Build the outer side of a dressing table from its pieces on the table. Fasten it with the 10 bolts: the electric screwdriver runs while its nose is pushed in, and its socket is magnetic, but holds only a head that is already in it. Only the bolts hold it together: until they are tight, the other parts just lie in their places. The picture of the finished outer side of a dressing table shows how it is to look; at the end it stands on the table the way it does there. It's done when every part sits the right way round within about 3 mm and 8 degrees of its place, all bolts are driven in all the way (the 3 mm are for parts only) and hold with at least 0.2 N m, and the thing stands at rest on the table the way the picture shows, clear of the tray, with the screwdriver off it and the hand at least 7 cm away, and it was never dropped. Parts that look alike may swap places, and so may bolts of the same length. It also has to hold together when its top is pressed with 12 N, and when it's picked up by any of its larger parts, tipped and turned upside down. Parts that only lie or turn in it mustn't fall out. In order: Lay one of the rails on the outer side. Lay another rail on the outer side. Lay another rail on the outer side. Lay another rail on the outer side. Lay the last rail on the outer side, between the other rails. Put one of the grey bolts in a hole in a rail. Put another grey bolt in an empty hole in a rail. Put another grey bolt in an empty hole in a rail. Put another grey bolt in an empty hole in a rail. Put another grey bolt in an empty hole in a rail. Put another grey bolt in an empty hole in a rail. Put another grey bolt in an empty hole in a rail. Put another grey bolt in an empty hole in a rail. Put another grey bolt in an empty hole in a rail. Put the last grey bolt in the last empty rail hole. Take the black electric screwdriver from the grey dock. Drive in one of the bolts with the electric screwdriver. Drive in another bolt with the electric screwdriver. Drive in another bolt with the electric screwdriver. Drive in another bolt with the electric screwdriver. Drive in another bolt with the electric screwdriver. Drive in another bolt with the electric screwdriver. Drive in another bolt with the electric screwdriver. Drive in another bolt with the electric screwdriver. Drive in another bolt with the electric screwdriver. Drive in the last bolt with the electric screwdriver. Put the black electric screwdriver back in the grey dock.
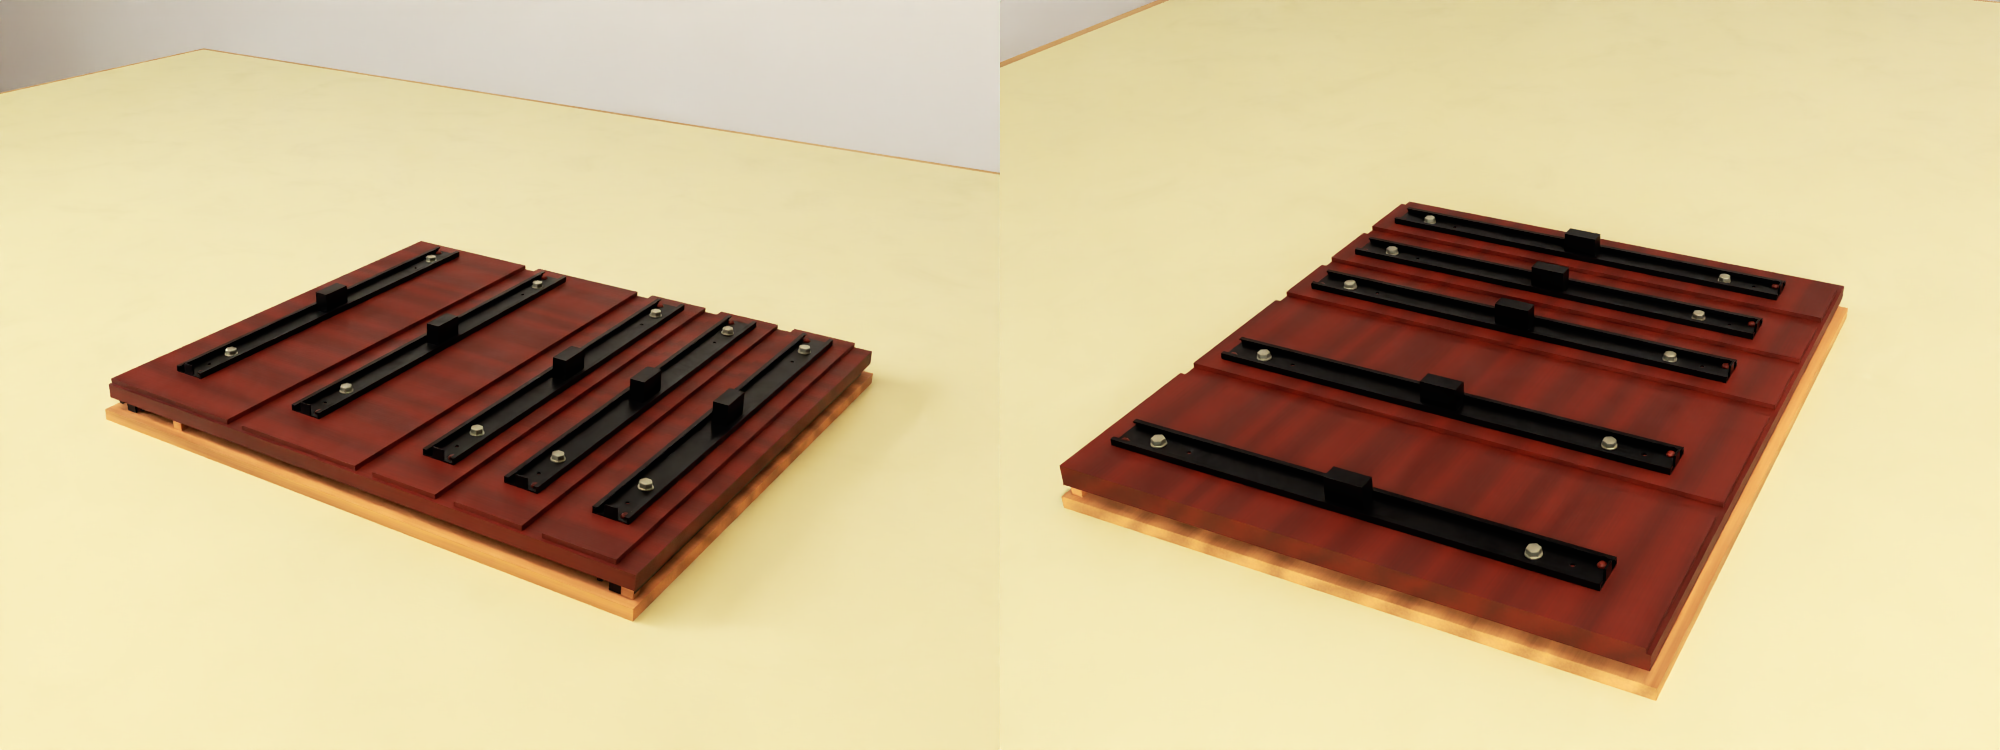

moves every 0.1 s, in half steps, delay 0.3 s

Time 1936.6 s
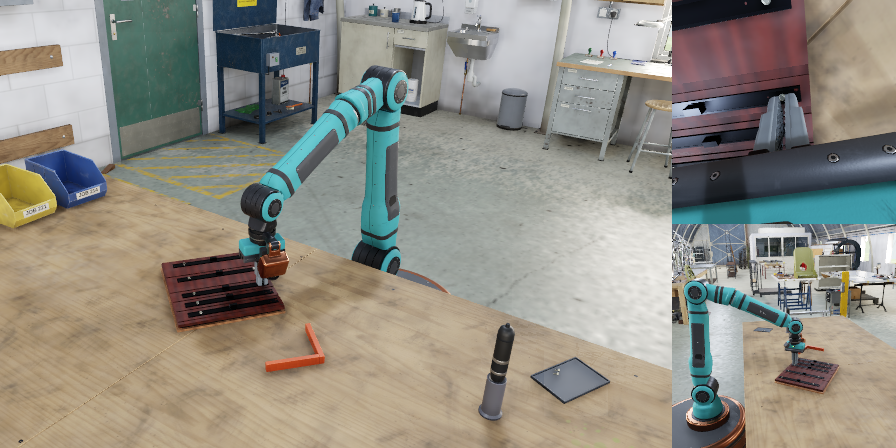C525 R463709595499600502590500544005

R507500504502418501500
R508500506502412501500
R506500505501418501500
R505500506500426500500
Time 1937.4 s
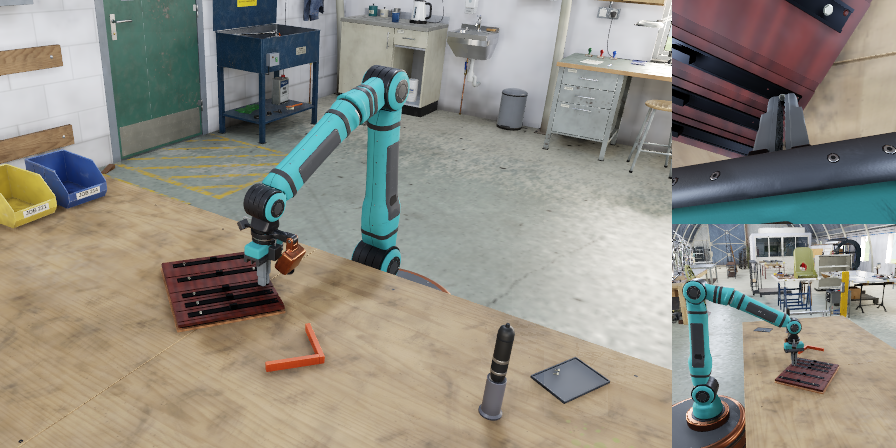C525 R464709596498600501549500587005

R501500508502430502500
R500498508502420500500
R500498508502408500500
R499498506502414500500
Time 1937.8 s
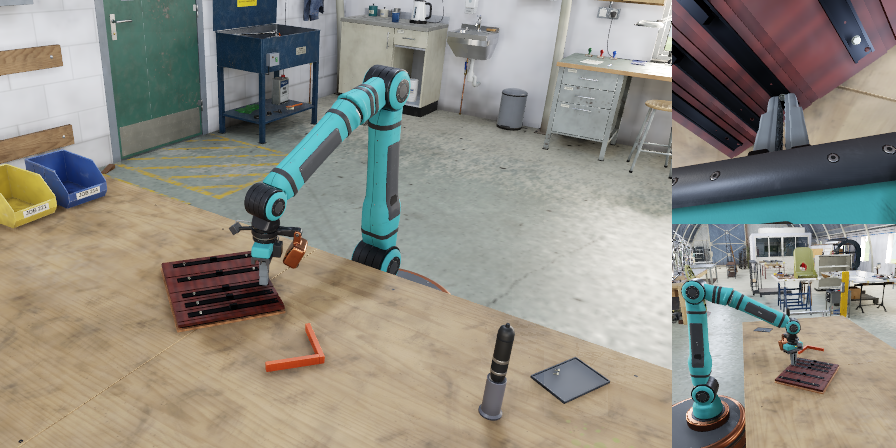C525 R464709597498600500505500600005

R501498504502434501500
R501500503502472501500
R502500501500508500500
R503500499500546500500
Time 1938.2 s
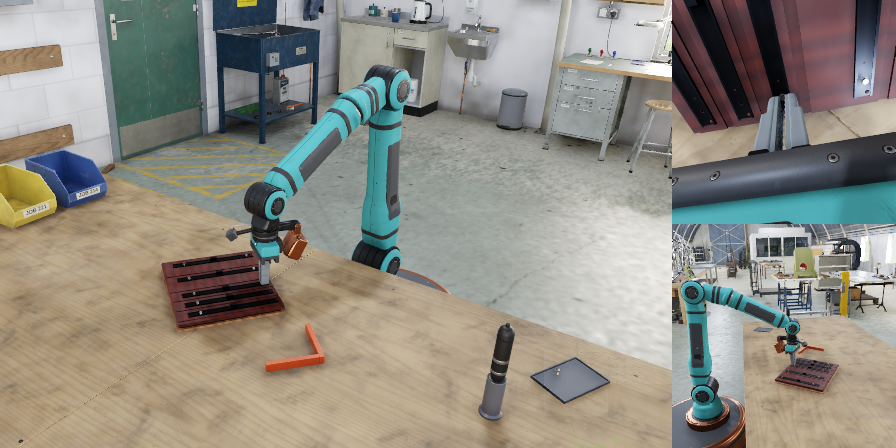C525 R464709598498600500456500590005

R504500498498574499500
R504500497498596499500
R502500494499610497500
R501500494499618498500
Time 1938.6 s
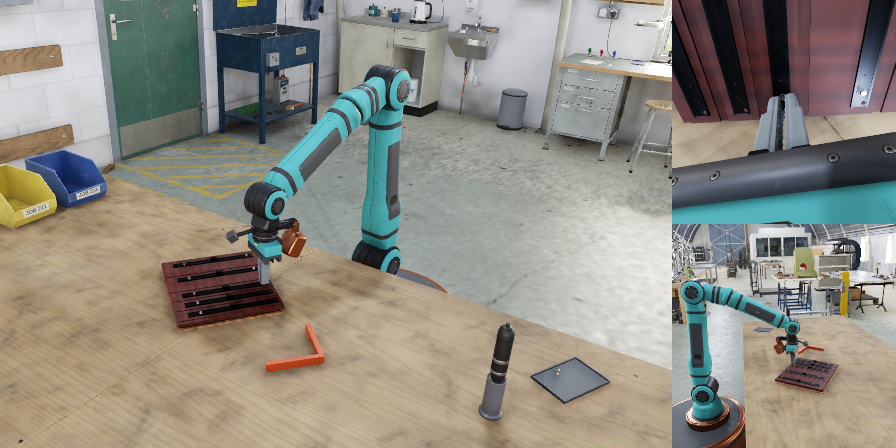C525 R464709598498600500452499588005

R500500494498622498500
R499500494498622498500
R498500492498622499500
R497500495497622499500
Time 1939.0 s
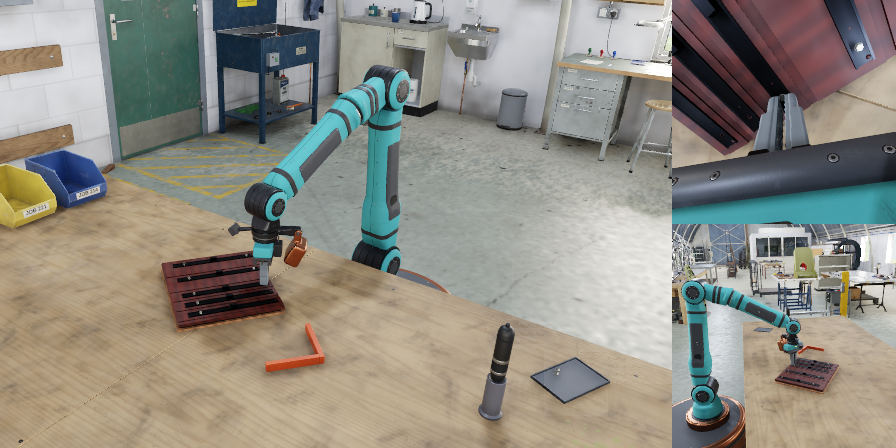C525 R464709597498600501511499599005

R496500495499624498500
R496500499499622499500
R496500500498622499500
R493500501498622499500
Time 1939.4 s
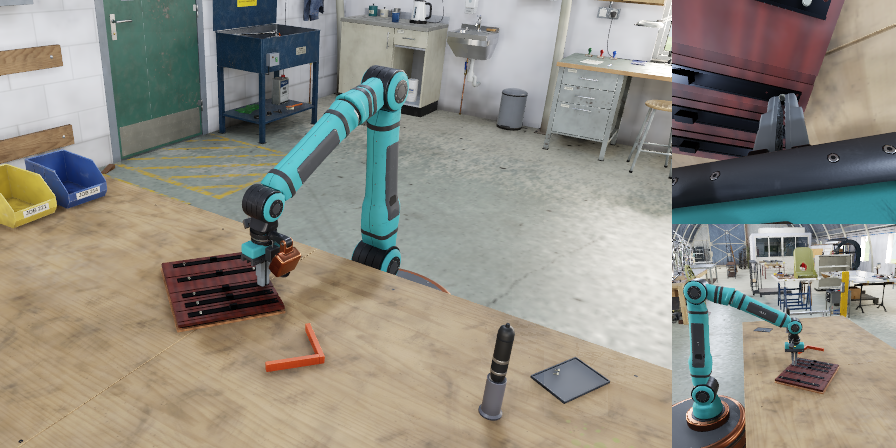C525 R463709595499600502573499568005

R493500503498622500500
R494500504498622498500
R495500505498622498500
R496500506499622498500
